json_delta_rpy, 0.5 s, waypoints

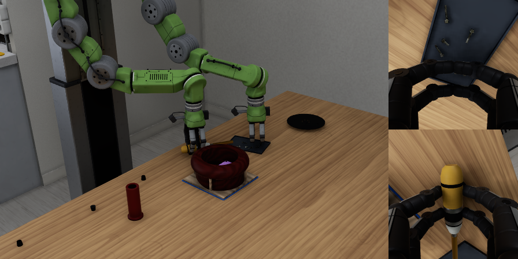R 381 94 37, 0 -1 -100, -86 51 -1, 22, tips 18 -20 145, 18 18 145, -18 19 145, -18 -19 145. L 515 291 26, 5 2 -100, -61 79 -1, 0, tips 18 5 129, 18 -5 129, -18 -6 129, -18 6 129. Base. Camera 1526 -1045 883, -64 64 -43, 72 69 -4

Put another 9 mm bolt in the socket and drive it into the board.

{"right": {"position": {"x": -3.0, "y": -3.5, "z": 0.1}, "rotation": {"roll": 0.2, "pitch": 0.0, "yaw": 0.0}, "grip": 0.06, "thumb": {"thumb_x": 0.8, "thumb_y": 27.9, "thumb_z": -14.0}, "index": {"index_x": -1.0, "index_y": -39.0, "index_z": -22.0}, "middle": {"middle_x": -1.0, "middle_y": -40.0, "middle_z": -24.0}, "ring": {"ring_x": -1.0, "ring_y": 41.0, "ring_z": -26.0}}, "left": {"position": {"x": 4.8, "y": -0.3, "z": -1.2}, "rotation": {"roll": 0.4, "pitch": -0.1, "yaw": -3.5}, "thumb": {"thumb_x": 0.0, "thumb_y": -6.1, "thumb_z": -3.4}, "index": {"index_x": 0.0, "index_y": 10.2, "index_z": -6.3}, "middle": {"middle_x": 0.0, "middle_y": 11.0, "middle_z": -6.0}, "ring": {"ring_x": 0.0, "ring_y": -12.0, "ring_z": -6.7}}, "base": {"forward": -0.1, "left": -0.1, "turn_left": 0.0}}
